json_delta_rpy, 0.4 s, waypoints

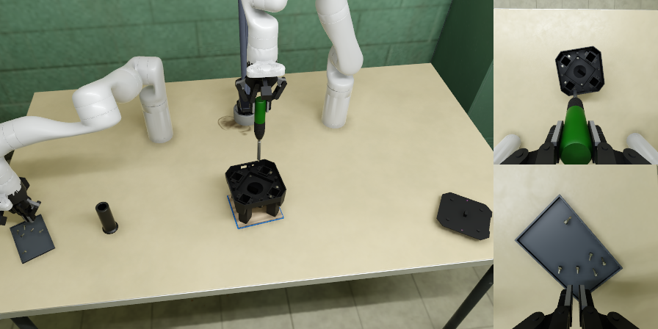R 438 -708 66, -6 2 -100, -26 -96 0, 7. L 375 -4 369, 0 -1 -100, 0 -100 1, 31. Camera 1292 -143 1121, -68 7 -73, 12 99 -1

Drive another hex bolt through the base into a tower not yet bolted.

{"right": {"position": {"x": 0.9, "y": -4.1, "z": -21.1}, "rotation": {"roll": -0.1, "pitch": 0.5, "yaw": -1.1}, "grip": 0.10}, "left": {"position": {"x": 0.0, "y": 0.0, "z": 1.0}, "rotation": {"roll": 0.1, "pitch": 0.0, "yaw": 0.0}, "grip": 0.24}}
